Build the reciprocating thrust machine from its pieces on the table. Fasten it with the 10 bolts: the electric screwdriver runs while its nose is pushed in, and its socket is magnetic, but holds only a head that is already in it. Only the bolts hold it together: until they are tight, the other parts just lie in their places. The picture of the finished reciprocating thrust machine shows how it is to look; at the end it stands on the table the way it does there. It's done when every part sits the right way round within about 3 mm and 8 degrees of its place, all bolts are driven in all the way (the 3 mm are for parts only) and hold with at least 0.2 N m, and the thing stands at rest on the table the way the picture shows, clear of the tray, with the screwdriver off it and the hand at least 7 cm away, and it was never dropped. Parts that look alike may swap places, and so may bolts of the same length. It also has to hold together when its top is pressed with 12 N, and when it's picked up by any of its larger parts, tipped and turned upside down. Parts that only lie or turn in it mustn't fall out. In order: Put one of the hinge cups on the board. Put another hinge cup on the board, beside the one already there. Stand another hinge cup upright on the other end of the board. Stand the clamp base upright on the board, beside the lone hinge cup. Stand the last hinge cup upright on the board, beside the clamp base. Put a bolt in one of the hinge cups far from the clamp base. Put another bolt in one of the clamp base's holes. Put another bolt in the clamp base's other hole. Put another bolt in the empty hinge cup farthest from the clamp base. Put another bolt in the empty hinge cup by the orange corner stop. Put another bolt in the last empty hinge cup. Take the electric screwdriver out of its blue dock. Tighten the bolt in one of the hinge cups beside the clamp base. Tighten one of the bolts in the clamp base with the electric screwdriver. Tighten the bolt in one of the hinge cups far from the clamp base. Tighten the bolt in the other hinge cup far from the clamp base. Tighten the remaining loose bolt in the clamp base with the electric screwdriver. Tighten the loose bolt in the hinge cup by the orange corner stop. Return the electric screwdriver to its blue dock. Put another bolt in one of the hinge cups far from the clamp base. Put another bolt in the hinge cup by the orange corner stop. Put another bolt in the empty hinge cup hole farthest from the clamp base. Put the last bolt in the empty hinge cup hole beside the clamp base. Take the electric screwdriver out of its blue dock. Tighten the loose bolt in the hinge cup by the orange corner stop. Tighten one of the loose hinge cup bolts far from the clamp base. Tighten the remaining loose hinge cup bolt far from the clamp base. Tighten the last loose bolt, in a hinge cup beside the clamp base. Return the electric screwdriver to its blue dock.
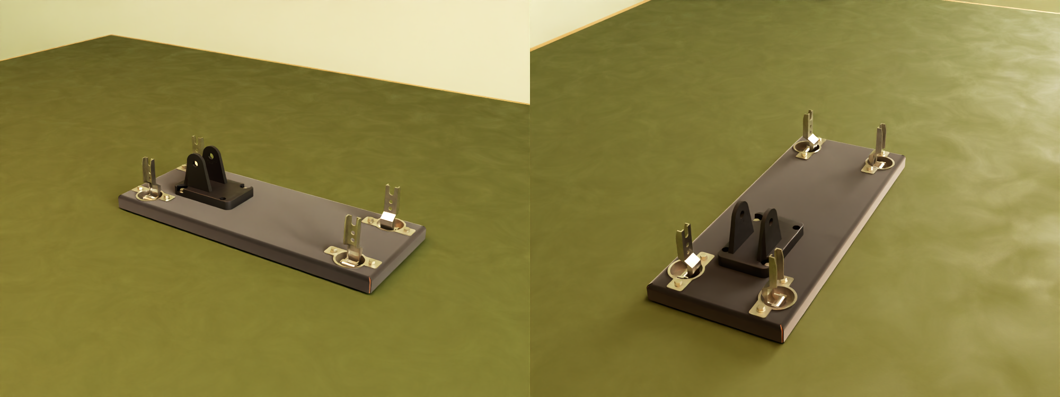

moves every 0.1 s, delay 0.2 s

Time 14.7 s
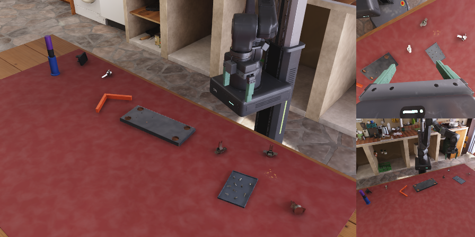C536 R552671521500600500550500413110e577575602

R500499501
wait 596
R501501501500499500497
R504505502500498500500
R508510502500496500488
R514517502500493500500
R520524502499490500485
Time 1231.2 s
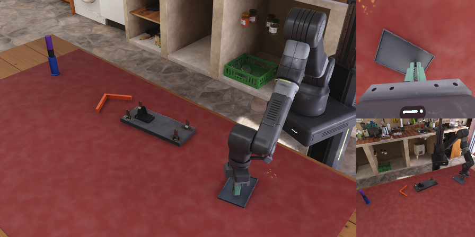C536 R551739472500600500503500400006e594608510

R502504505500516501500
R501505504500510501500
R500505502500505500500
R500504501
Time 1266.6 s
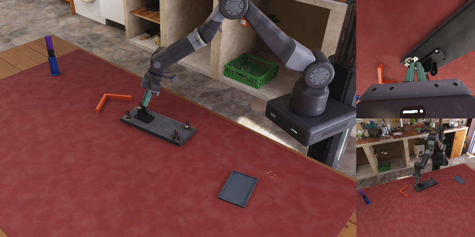C536 R466732594464593490528500404006e552613582

R502508499498500507500
R502507499499500504500
R501504499
R501502500
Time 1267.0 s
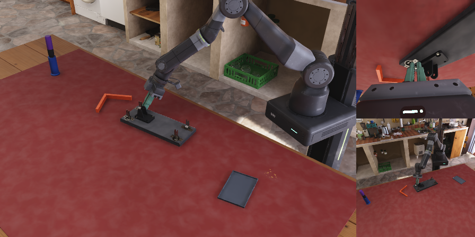C536 R466736594451586486527500404006e552614584

R501502500
hold
R501501499
hold
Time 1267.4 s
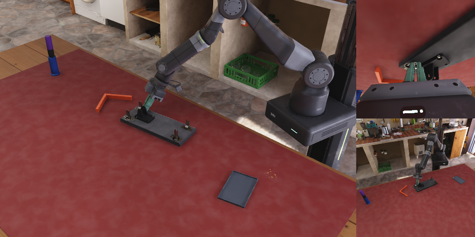C536 R466737594451586486527500404006e552614584

R502500500
hold
R503500500
hold
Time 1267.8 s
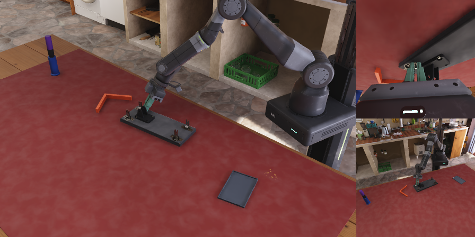C536 R466738594450586486527500404006e551615584

R502500500
R502500500501500498500
R502500499501500496500
R501500498502500494500
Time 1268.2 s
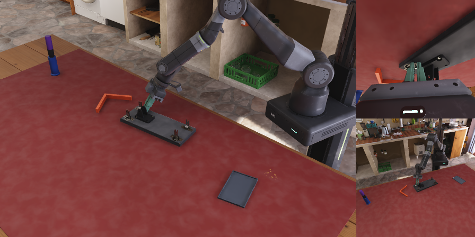C536 R466738594450586486527500404006e552615584

R501500498502500492500
R501501499502500491500
R501502499502500492500
R501501499502500495500
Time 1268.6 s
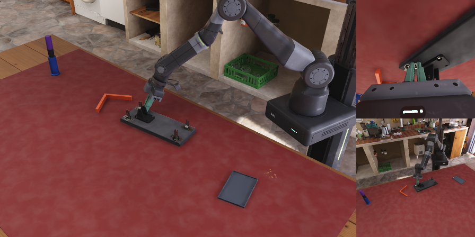C536 R466738594458590488527500404006e551615582

R501499499501500497500
R501499499500500498500
hold
hold
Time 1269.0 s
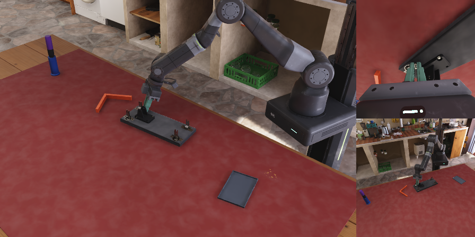C536 R466739594466594491527500404006e549617581

hold
hold
hold
hold
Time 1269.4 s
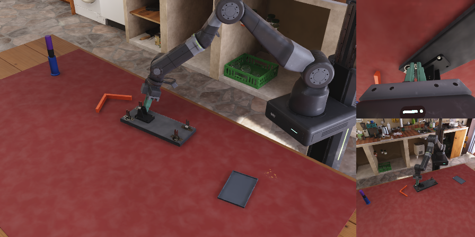C536 R466739594467594491527500404006e549618581

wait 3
R501498499500500500515
R501498499500500500504
hold
R501497499
R501496499
R502491499
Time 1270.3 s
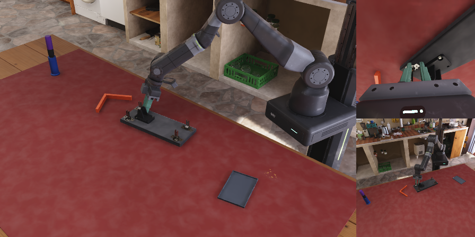C536 R466739594467594491527500404021e549617581

R504487500
R504481501
R504478501
R504480501
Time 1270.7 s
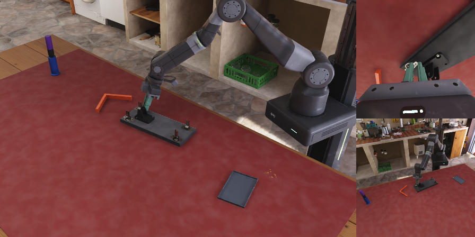C536 R467735593467594491527500404010e551615581

R504486501
R502493500
hold
hold
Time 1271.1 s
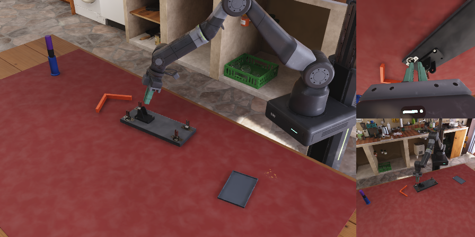C536 R468728594467594491527500404010e555610581

R501499500
hold
hold
hold
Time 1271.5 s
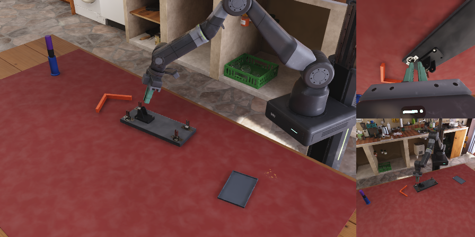C536 R468727594467594491527500404010e555610581

hold
hold
hold
hold
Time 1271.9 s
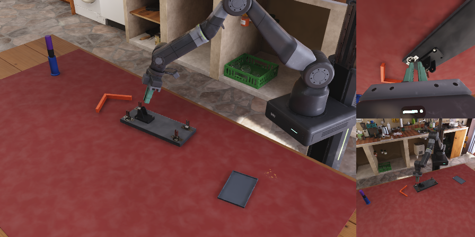C536 R468727594467594491527500404010e555610581

hold
hold
hold
hold
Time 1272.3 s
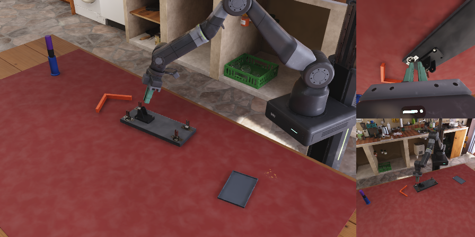C536 R468727594467594491527500404010e555610581

hold
hold
hold
hold
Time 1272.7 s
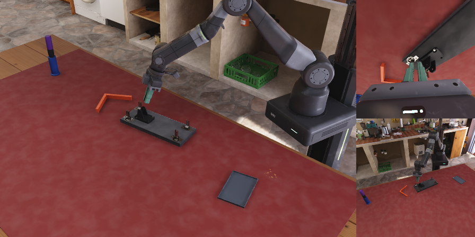C536 R468727594467594491527500404010e555610581

hold
hold
hold
hold
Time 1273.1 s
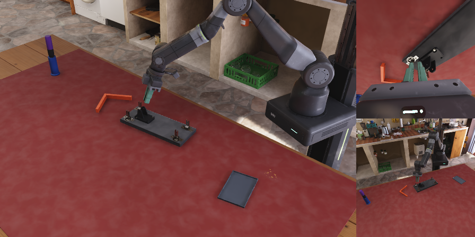C536 R468727594467594491527500404010e555610581

hold
hold
hold
hold
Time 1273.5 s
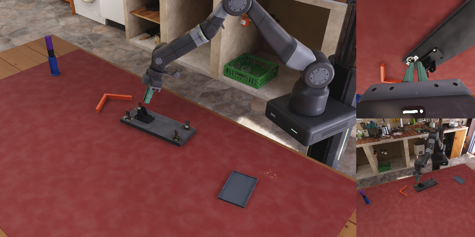C536 R468727594467594491527500404010e555610581

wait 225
R501495500
R501489500
R501480499
R501471499
R501466500
R501467500
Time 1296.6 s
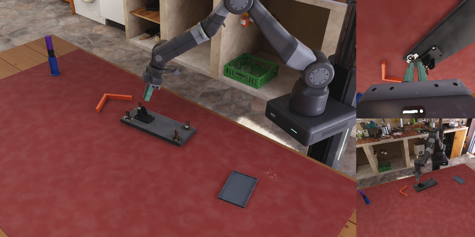C536 R468723594467594491527500404010e557608581

R501474500
R501482500
R501490500
hold
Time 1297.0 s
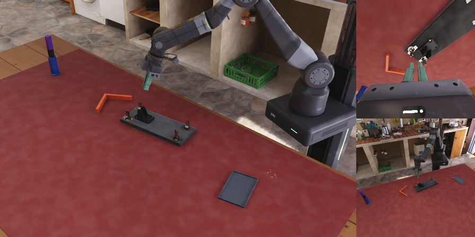C536 R468710594467594491527500404010e562602581

hold
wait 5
B500499500
B501496500
B504490500
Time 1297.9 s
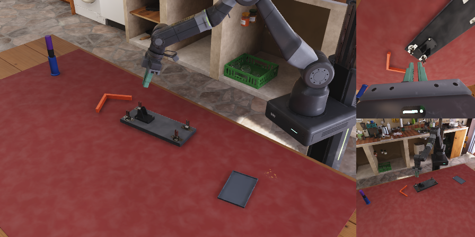C536 R468707594467594491527500404010e563601581

B506484500
B508478500
R501499500 B509472500
B511467500
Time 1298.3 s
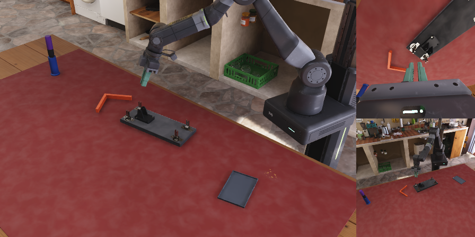C536 R465707597467594491527500404010e560601584

B513462500
B515457500
B517453500
B518449500
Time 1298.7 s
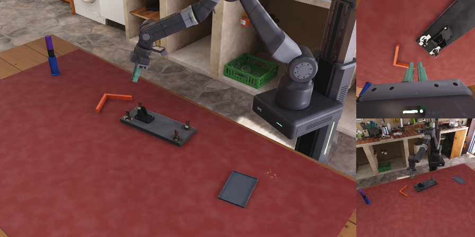C536 R452707609467594491527500404010e545601597

B519445499
B520442499
B521439500
B522436500
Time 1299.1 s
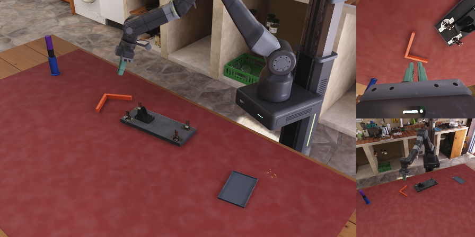C536 R436707623467594491527500404010e531601610

B522434500
B523433500
B524433500
B524432500
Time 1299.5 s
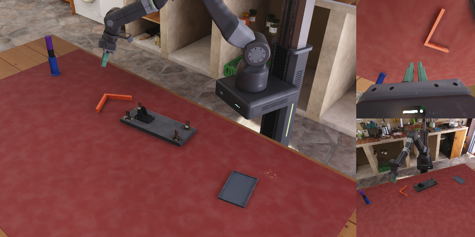C536 R411707646467594491527500404010e503601635

B523432500
B523433499
B523434499
B522436500
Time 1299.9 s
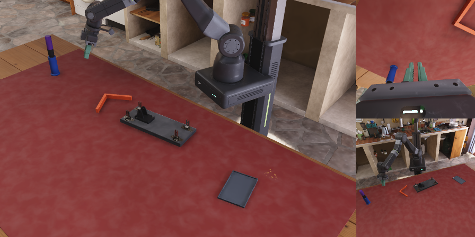C536 R390707664467594491527500404010e485601651

B521438500
B520441500
B520444500
B519447500
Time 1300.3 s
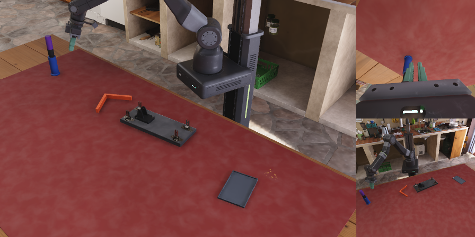C536 R365707687467594491526500404010e458601676

B517451500
B515456500
B513461500
B512465500
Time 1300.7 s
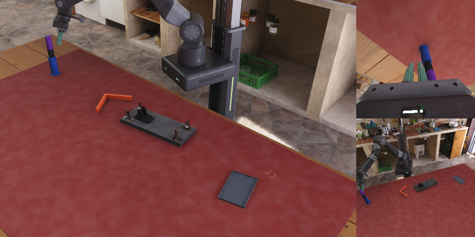C536 R347707703467594491526500404010e440601691

B510470500
B508476499
B506482499
B505488500
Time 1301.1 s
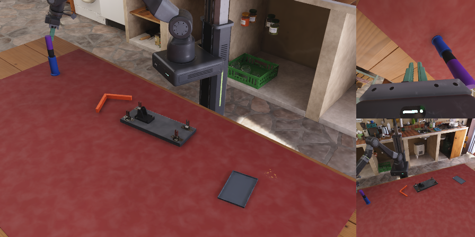C536 R336707713467594491526500404010e432601699

B503494501
hold
hold
hold
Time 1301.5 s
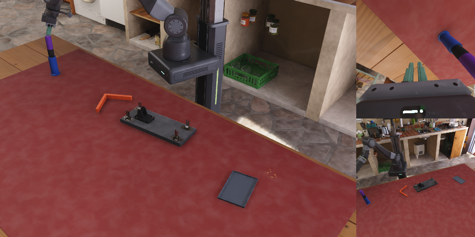C536 R332707717467594491526500404010e427601703

hold
hold
hold
hold
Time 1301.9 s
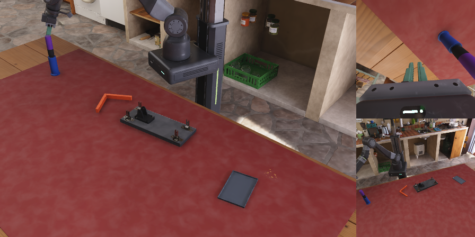C536 R332707716467594491526500404010e427601703

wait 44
R501498499500500500503
R502494496500500499500
R504488492501501498511
R507479486501501496500
R509472479501501493512
R511468472502502491500
